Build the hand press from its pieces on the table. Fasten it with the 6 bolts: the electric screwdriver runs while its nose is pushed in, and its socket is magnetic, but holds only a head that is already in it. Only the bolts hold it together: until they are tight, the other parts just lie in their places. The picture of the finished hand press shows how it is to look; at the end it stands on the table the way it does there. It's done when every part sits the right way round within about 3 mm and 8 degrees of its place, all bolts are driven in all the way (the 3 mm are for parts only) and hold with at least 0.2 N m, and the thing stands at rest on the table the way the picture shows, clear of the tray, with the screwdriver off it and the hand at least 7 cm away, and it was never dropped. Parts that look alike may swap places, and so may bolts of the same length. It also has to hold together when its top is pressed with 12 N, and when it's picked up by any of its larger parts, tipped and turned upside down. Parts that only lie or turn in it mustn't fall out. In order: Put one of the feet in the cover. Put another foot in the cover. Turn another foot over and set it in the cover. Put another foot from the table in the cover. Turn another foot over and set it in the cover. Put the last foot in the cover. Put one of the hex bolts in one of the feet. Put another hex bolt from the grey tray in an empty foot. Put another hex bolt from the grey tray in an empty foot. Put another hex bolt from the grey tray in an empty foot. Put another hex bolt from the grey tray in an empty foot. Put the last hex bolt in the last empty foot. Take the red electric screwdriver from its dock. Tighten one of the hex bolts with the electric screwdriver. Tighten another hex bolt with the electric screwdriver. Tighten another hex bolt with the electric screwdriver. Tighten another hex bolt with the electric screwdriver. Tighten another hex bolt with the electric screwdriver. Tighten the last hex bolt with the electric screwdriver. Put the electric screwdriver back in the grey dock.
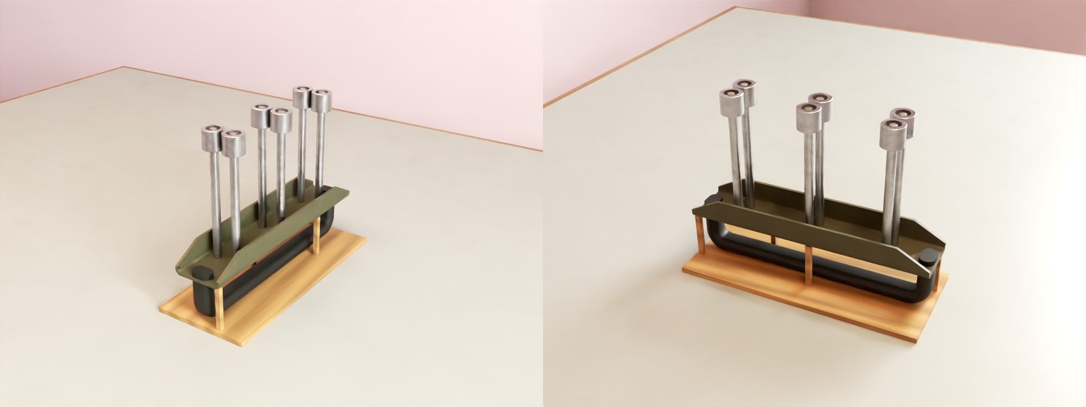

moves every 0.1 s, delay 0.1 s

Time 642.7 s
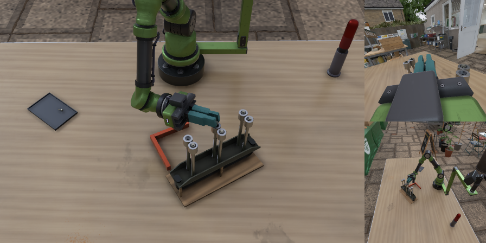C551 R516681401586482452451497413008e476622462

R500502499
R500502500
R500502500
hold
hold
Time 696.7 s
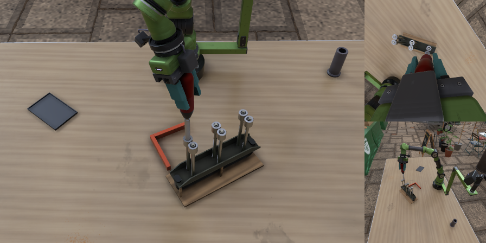C551 R499651390529594481447500415039e491612476

hold
R501504500
hold
R500504500
hold
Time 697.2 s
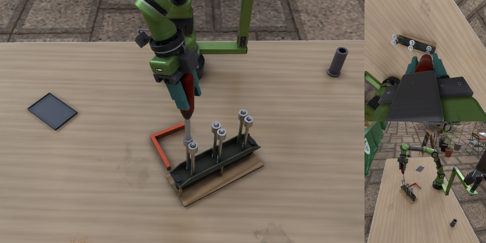C551 R499651390528594481447499415039e491612476

R500504500
hold
R500504500
hold
R500504500
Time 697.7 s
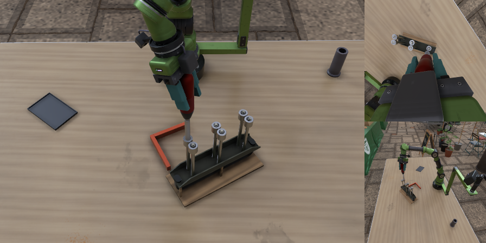C551 R499652390529594481447499415039e491612477

hold
R500504500
R500504500
R500505500
hold
